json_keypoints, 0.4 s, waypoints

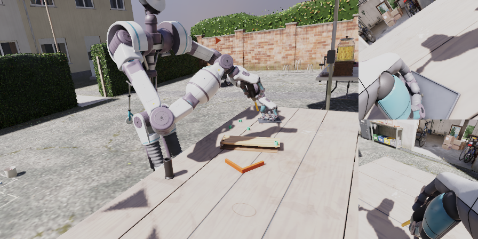R 555 184 1037, -1 38 -93, 98 18 6, 24, tips 23 36 153, 34 80 153, 8 82 153. L 527 550 763, 4 -6 -100, -100 8 -4, 0, tips 25 -46 131, 28 -70 134, 8 -54 90. Base. Camera 1056 -1065 1352, -61 73 -31, 78 61 -11
{"right": {"points": [556.6, 138.7, 1148.0, 533.1, 179.9, 1035.5, 576.7, 188.1, 1038.2], "thumb": [23.4, 36.0, 152.6], "index": [33.6, 79.6, 153.3], "middle": [7.8, 82.3, 153.0]}, "left": {"points": [522.4, 556.5, 882.4, 517.3, 550.7, 762.3, 537.2, 549.1, 763.2], "thumb": [24.6, -46.4, 131.5], "index": [27.5, -69.9, 133.9], "middle": [8.5, -54.5, 90.3]}, "base": [0.0, 0.0, 0.000]}

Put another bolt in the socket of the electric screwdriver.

{"right": {"points": [556.2, 138.6, 1149.2, 540.2, 181.1, 1037.1, 569.0, 186.5, 1038.9], "thumb": [24.0, 61.1, 143.7], "index": [32.3, 69.0, 150.2], "middle": [8.3, 68.6, 148.2]}, "left": {"points": [522.3, 556.4, 880.1, 517.2, 550.6, 759.9, 537.1, 549.0, 760.8], "thumb": [24.1, -45.6, 133.1], "index": [26.8, -70.7, 135.4], "middle": [8.5, -54.5, 90.9]}, "base": [-0.3, 0.0, 0.000]}
